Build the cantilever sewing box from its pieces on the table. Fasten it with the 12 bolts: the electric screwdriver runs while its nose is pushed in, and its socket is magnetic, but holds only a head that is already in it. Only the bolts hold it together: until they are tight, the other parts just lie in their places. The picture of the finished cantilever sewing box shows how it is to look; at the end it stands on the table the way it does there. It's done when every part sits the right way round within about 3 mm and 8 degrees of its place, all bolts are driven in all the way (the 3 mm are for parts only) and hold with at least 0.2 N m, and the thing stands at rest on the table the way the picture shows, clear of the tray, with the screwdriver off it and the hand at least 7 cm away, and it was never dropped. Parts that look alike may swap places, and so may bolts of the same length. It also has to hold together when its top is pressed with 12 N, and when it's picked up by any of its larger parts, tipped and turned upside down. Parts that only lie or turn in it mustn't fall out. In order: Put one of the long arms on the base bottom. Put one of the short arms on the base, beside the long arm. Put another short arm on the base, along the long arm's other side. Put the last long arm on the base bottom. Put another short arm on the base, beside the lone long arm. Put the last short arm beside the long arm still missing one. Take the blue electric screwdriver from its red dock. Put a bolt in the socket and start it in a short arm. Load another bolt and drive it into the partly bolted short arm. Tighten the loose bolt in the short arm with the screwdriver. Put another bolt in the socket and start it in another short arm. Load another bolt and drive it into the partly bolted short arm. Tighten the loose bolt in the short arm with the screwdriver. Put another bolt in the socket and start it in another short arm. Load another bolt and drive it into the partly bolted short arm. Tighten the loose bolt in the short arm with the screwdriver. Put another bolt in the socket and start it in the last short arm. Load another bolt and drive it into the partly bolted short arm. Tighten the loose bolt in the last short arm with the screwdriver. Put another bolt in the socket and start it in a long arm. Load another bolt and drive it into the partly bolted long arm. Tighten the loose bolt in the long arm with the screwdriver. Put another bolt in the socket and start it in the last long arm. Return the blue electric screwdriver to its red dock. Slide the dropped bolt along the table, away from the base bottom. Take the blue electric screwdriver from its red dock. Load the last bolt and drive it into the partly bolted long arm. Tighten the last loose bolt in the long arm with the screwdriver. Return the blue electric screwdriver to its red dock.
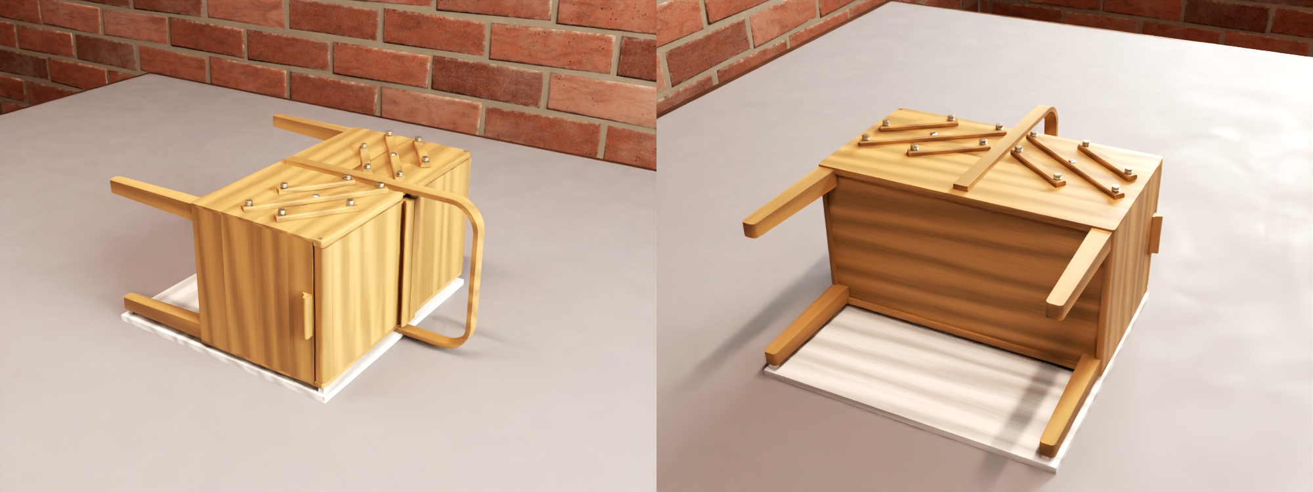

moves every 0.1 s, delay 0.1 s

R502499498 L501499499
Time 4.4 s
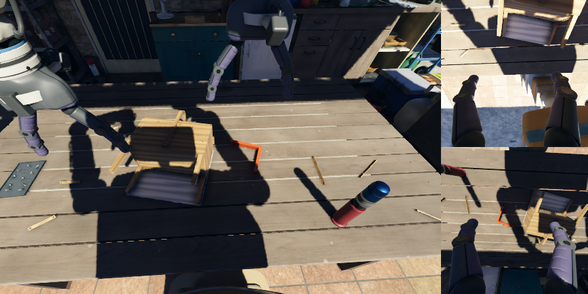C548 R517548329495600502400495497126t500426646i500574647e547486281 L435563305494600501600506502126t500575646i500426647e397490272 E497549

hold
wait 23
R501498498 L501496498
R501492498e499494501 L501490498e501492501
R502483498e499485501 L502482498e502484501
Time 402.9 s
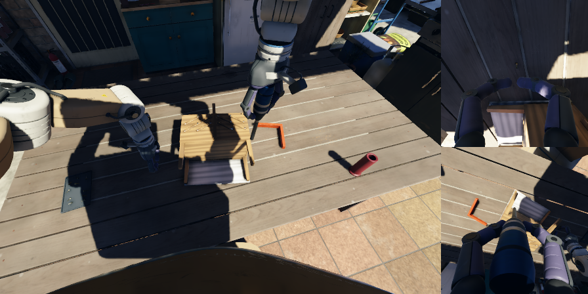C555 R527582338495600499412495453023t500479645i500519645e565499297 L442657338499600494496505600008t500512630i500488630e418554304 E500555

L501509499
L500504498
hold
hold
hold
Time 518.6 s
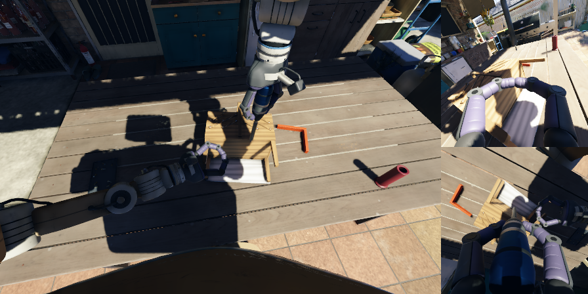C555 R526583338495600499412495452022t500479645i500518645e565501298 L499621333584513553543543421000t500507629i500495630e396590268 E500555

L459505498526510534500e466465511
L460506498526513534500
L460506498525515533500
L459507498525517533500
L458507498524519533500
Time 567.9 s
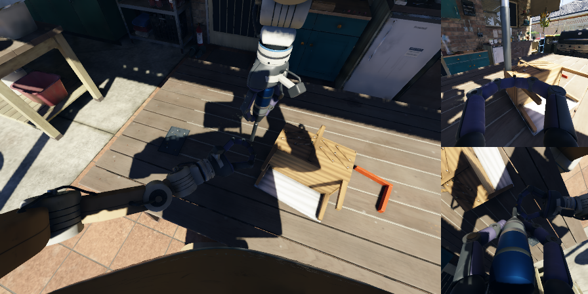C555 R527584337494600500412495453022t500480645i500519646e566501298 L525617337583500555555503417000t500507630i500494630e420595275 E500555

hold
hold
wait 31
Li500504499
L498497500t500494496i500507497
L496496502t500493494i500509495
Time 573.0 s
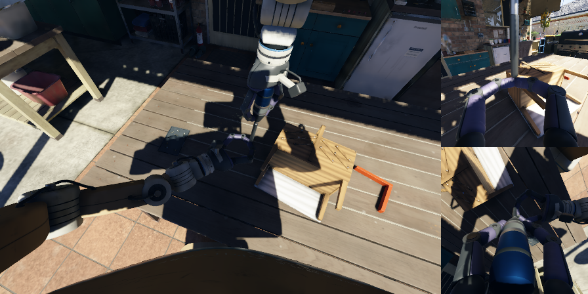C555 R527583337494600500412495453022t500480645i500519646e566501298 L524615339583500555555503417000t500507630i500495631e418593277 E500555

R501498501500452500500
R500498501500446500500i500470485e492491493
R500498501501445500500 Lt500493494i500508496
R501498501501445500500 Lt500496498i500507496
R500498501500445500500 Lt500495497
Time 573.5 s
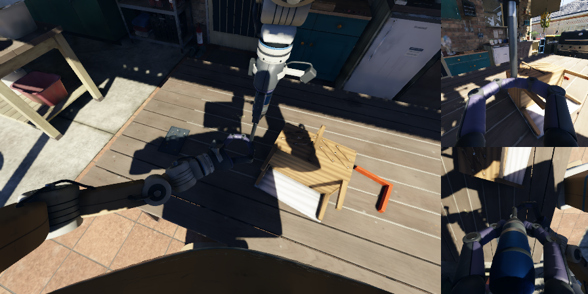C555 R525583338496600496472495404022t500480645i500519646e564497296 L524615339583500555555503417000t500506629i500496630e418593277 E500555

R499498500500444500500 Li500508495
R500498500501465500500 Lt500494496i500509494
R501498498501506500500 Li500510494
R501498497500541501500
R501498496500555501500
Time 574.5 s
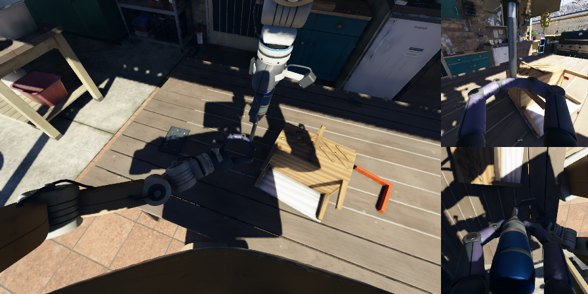C555 R526584338494600498439495421022t500480645i500519646e566500298 L524615339583500555555503417000t500505630i500496630e418593277 E500555

R500498497500524500500 Lt500494496
hold
hold
hold
Li500509494
Lt500495497i500508495
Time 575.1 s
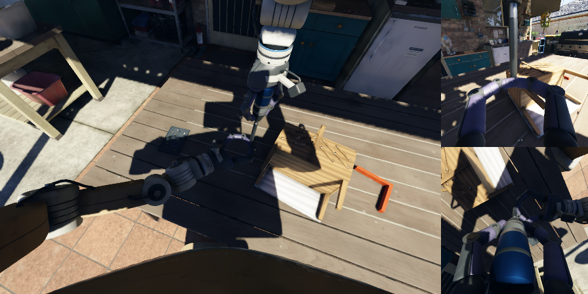C555 R527584338494600500412495453022t500480645i500519646e566501299 L524615339583500555555503417000t500505630i500496630e418593277 E500555

L501498498t500496497i500507496
Lt500496498i500506497
hold
L501499499t500497498i500505497
L501500499
L500502499t500497498
L500504499
L500506499
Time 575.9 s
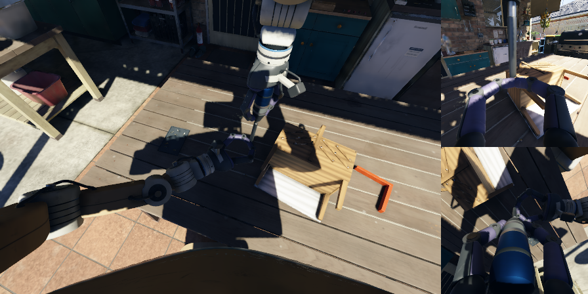C555 R527584338494600500412495453022t500480645i500519646e566501299 L524615339583500555555503417000t500506630i500496630e418593277 E500555

L500506499
L500505499
L500504500
L500502499
L500500499
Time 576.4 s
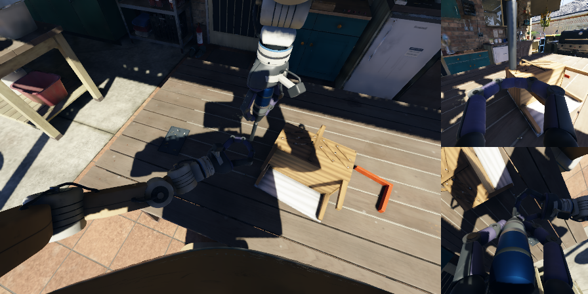C555 R527584338494600500412495453022t500480645i500519646e566501299 L524619339583500555555503417000t500506630i500496630e420594276 E500555

hold
hold
Li500504497
hold
hold
Li500505497
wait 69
L497499497
L490500493
L481502488502500501500
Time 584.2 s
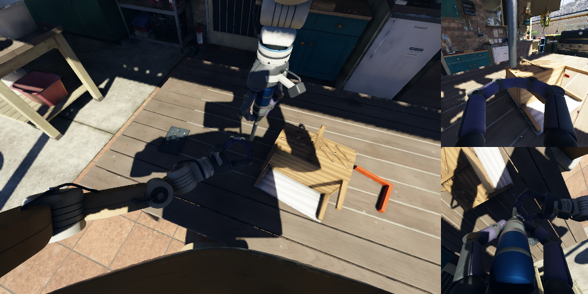C555 R527584338494600500412495453022t500480645i500519646e566501299 L523619339583500555555503417000t500505630i500496630e419594276 E500555

L471503484504501504500
L469502485507501509500e468490497
L474500490511501514500
L482499495513502517500
L488499498513502517500
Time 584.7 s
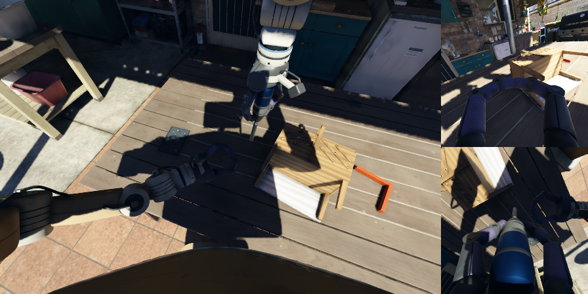C555 R527584338494600500412495453022t500480645i500519646e566501299 L510620333584506555552522418000t500505630i500496630e406591274 E500555

L491498500512502515500
L492498500512503515500
L492498501511504514500e491484512
L491498500511504514500
L491498500511504515500
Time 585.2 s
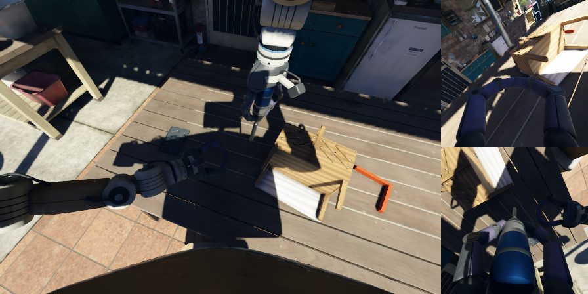C555 R527584338494600500412495453022t500480645i500519646e566501299 L504619334583518553536554424000t500505630i500496630e398583279 E500555

L492498500511504515500
L492497500510505515500
L492497500510505514500
L492498500510506514500
L493498500510506514500
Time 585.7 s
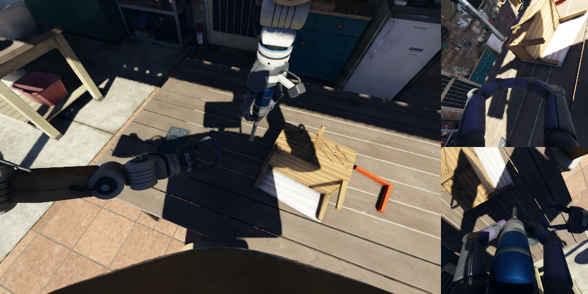C555 R527584338494600500412495453022t500480645i500519646e566501299 L500618334581529551516573433000t500505630i500496630e394577281 E500555

L492497500510507515500
L493497500510507515500e497481511
L493498501510507514500
L493498501510508514500
L492498500509508514500
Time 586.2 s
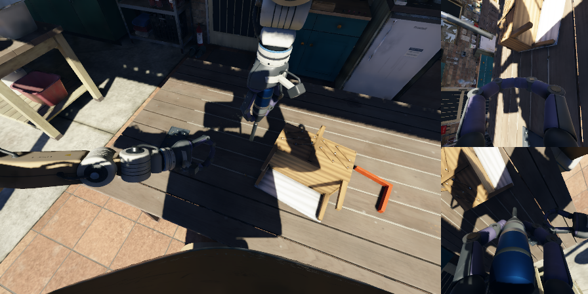C555 R527584338494600500412495453022t500480645i500519646e566502299 L497617334578540547488584448000t500505630i500496630e392569286 E500555

L492498500509509514500
L492498500509509514500
L492497500509509513500
L492497500508509513500
L492498500508510514500
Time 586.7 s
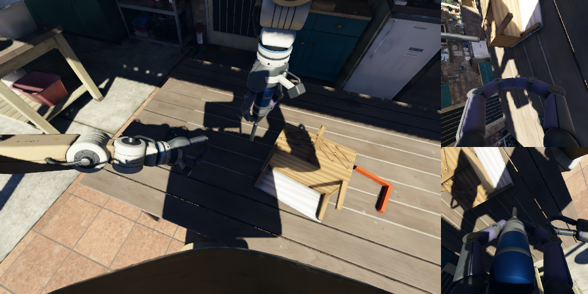C555 R527584338494600500412495453022t500480645i500519646e566502299 L493617334574551543460585467000t500505630i500496630e391561289 E500555

L493498500508511514500e504481510
L493498500508511513500
L493497500508511513500
Rt500521491 L492498500507511513500
L492498500507511512500
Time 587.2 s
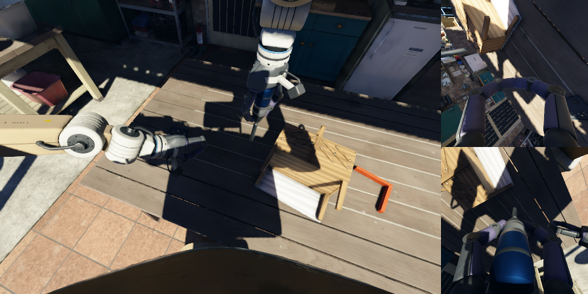C555 R527584338494600500412495453022t500480645i500519646e566502299 L489617334568564537434575491000t500505630i500496630e392551293 E500555

L492498500507512512500
L493498499506512513500
L493498500506512513500
L493498500506513512500e509483508
L493498501506513512500
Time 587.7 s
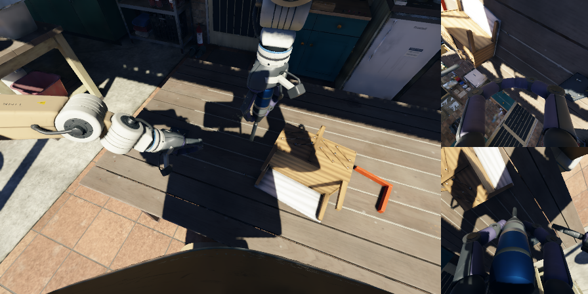C555 R527584338494600500412495453022t500480645i500519646e566502299 L485617334560574530420558516000t500505630i500496630e394544296 E500555

L493497501506513512500
L493497500505513511500
L492498500505514511500
L492498500505515511500
L493498500504515511500
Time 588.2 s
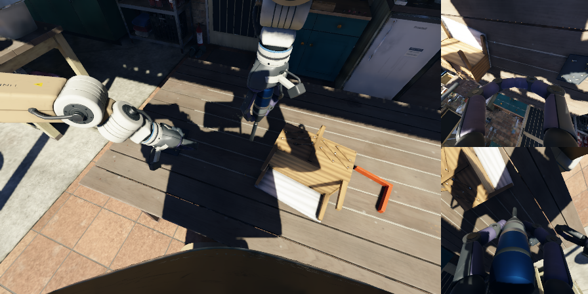C555 R527584338494600500412495453022t500480645i500519646e566501299 L482617333552582525417541539000t500505630i500496630e397538298 E500555

L493498501504514511500
L493499501504514511500
L493498500503515511500
L492498500503515511500
L492498500503515510500e513487505
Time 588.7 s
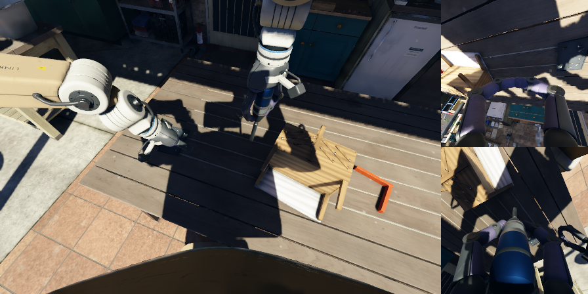C555 R527584338494600500412495453022t500480645i500519646e566501299 L477618333542589518425522562000t500505630i500496630e401532300 E500555

L493498500502516510500
L493498500502516510500
L492500500502516510500
L492498500501516509500
L492498500501516509500
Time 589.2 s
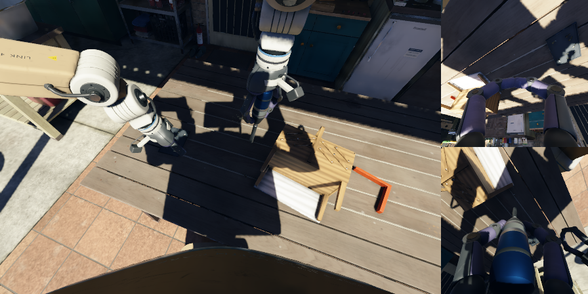C555 R527586338494600500412495453022t500480645i500519646e567502299 L472621333529595510446507584000t500505630i500496630e408527303 E500555

L491498500501516509500
L492498500500516508500
L493498501500517508500
L493498501500517508500
L493498500499517508500
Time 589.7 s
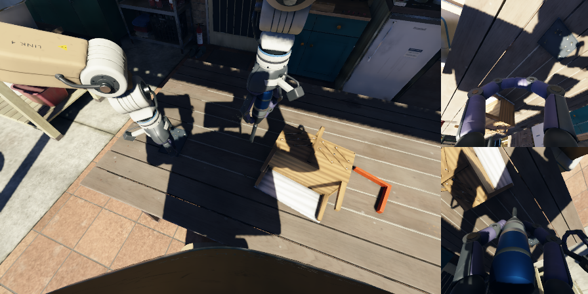C555 R527586338494600500412495453022t500480645i500519646e567502299 L467621333518598505470501595000t500505630i500496630e412523304 E500555

L493498500499517508500
L493498500499517508500
L492499500498517507500
L493498500498516507500e514502501
L493498500498514506500
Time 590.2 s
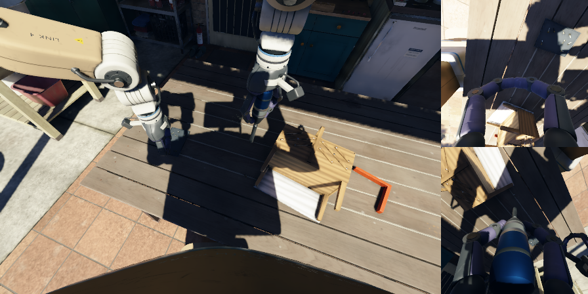C555 R527586338494600500412495453022t500480645i500519646e566502299 L461621333505600498500502600000t500505630i500496630e419520305 E500555

L495498499498512505500
L496497500498509504500
hold
hold
R500498498 L500499498
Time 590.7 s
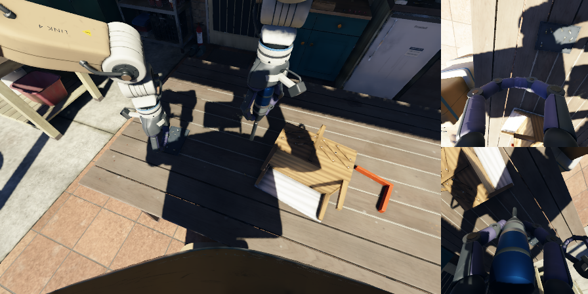C555 R527583338494600500412495453022t500480645i500519646e566501298 L458618333497600495516505599000t500505630i500496630e423518305 E500555

hold
B500500499
B500499491
B500497476
B499496460
B499495446
B499493436
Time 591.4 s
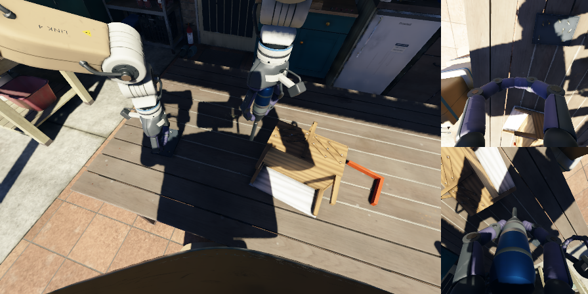C555 R527583338494600500412495453022t500480645i500519646e567501298 L459618333498600495516505599000t500505630i500496630e424518304 E500555

B498492430
B498492426
B498493427
B499493435
B499494445
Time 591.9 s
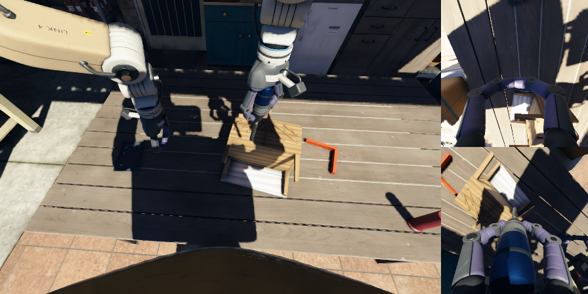C555 R527583337494600500412495453022t500480645i500519646e566501298 L458618332497600495516505599000t500505630i500496630e423518304 E500555

B499496458
B499497474
hold
hold
hold
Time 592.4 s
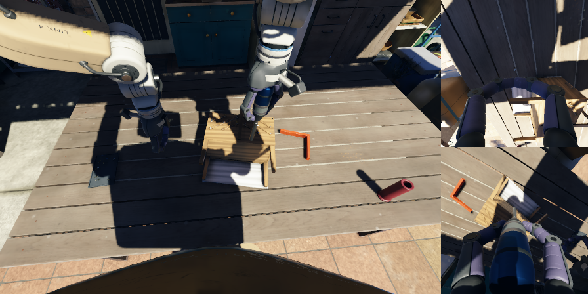C555 R526583338494600500412495453022t500480645i500519646e566501298 L458618333497600495516505599000t500505630i500496630e423518305 E500555

hold
hold
hold
hold
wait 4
L501503499
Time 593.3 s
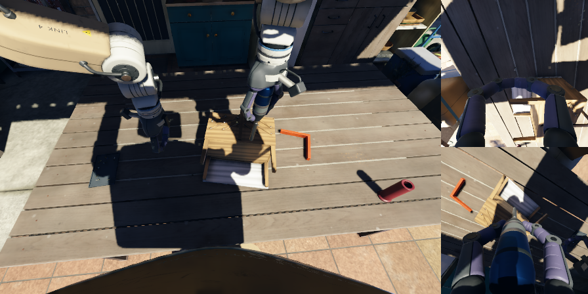C555 R527583338494600500412495453022t500480645i500519646e566501298 L458618333497600495516505599000t500505630i500496630e424518305 E500555

L501511499e501516504
L501523499
L500534499
L500541498e506537504
L500543498
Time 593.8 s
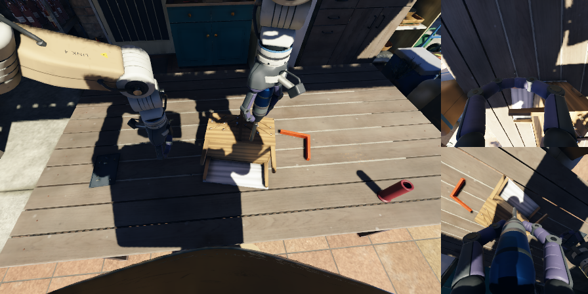C555 R527584338494600500412495453022t500480645i500519646e566501298 L459631333497600495516506599000t500505630i500496630e425527306 E500555

L500545498
L500545499
L501536500e510533498
L500526499
L499514499e502518498
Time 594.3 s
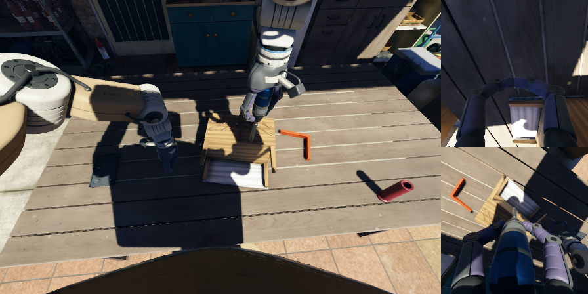C555 R527583338494600500412495453022t500480645i500519646e566501298 L459652333497600494516506599000t500505630i500496630e429545306 E500555

hold
hold
hold
hold
L502500498500500499500
L508503497500500495500
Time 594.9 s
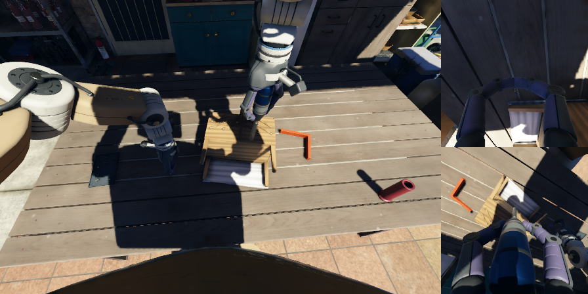C555 R527583338494600500412495453022t500480645i500519646e566501298 L459654333498600495516505599000t500505630i500496630e429549306 E500555

L513505497499500491500
L516507496499500489500
L517507496499500488500
L518508496499500487500
L518508497499500487500
